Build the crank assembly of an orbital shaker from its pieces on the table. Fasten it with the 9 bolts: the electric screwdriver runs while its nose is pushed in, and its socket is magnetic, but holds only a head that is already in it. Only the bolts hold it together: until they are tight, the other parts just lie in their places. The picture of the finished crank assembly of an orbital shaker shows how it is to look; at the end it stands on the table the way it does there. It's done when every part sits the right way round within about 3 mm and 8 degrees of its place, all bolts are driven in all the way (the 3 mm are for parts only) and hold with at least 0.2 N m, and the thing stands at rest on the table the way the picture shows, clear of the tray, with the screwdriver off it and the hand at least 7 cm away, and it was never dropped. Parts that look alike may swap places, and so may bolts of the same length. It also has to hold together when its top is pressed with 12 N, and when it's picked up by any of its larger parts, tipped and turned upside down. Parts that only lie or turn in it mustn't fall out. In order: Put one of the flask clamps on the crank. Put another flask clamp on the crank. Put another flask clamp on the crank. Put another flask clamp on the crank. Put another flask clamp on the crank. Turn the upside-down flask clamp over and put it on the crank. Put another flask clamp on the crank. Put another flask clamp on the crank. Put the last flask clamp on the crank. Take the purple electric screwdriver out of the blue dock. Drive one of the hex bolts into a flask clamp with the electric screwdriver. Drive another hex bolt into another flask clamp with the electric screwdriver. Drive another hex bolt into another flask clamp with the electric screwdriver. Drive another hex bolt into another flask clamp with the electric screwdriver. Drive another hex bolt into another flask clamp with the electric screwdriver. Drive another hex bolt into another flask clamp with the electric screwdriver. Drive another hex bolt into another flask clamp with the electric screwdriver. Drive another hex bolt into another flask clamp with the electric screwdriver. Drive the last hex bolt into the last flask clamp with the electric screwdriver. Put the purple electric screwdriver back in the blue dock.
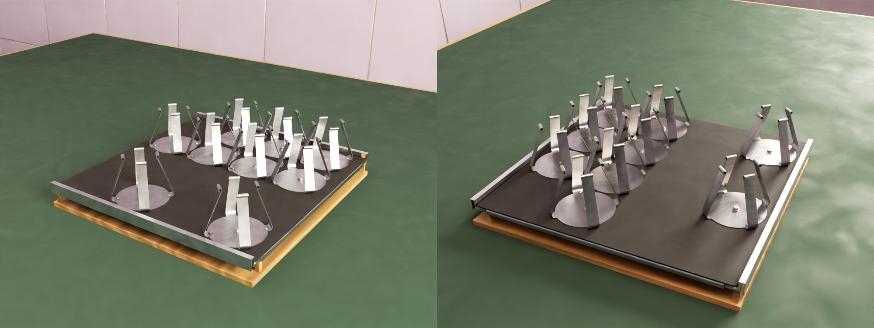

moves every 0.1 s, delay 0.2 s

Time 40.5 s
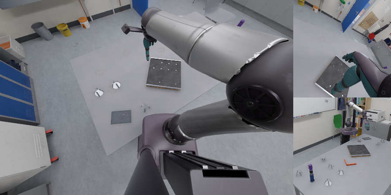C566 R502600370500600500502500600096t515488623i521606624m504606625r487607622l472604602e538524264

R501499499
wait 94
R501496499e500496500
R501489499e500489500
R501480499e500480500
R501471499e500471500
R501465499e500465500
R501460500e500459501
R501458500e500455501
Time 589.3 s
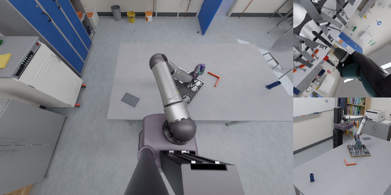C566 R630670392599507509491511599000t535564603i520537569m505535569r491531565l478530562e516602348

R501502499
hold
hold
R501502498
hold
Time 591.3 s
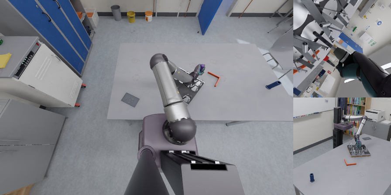C566 R630670392599508509490511599000t535564603i520537569m506535569r491531565l478530562e517602348

Rr498510489
Rm499509491
R501503498
Rl500509487
Rr499510490
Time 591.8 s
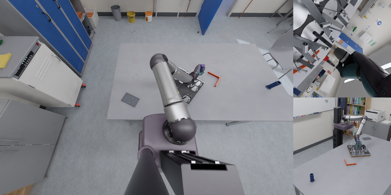C566 R630670392599508509490511599000t535564603i520537569m505535569r491531564l478530562e517602348

R501502499
Rm500509491
Rl500509486
hold
R501502498
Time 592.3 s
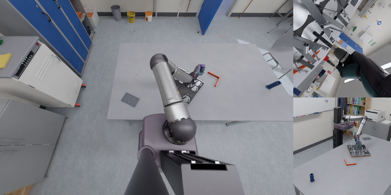C566 R630671392599508509490511599000t535564603i520537569m505535569r491531564l478530563e517602348

hold
hold
hold
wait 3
Rl500509485e495511500
hold
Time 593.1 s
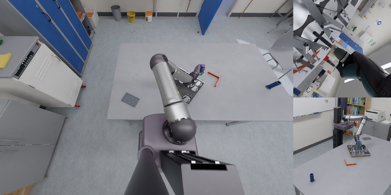C566 R630671392599508509490511599000t535564603i520537569m505535569r491531565l478530563e517602348

hold
Rm500508491r500510489
hold
hold
R499500499
R499497499
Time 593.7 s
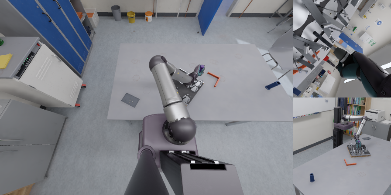C566 R630672392599508509490511599000t535564603i520537569m505535569r491531564l478530562e516605348

R498492498
R498489498r499510490
R499486499
R499485498
R500490499i501507488
Rl501509485
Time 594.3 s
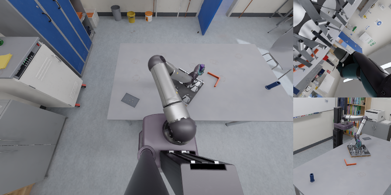C566 R629669391599506509491511599000t535564603i520537569m505535569r491531564l478530562e514604347

Rr498510490
hold
hold
hold
Rl500509485
hold
hold
hold
hold
Rr499510490
hold
hold
hold
Ri500508488
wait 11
Ri501507488
hold
hold
hold
hold
hold
Rl501509486
Rm500509491
hold
hold
Rr499510491
Rl500509486
hold
hold
hold
hold
Rr499510490
hold
hold
hold
hold
R501496499
R501490499
R501478499
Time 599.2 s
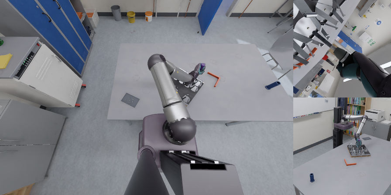C566 R629667391599506508491511599000t535564603i520537569m506535569r491531565l478530562e513602347

R501464499
R496456499499499501500
R489456499497497502500
R476466499494494504500
R463479499492491505500
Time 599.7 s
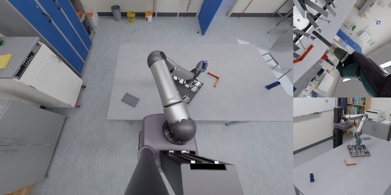C566 R629658391599506509491511599000t535564603i520537569m506535569r491531565l478530562e512594346

R451492500490488506500
R443503499488486506500
R439507499487485506500r498510490e485464473
R437509499486485506500m499509491
R436510500486486506500
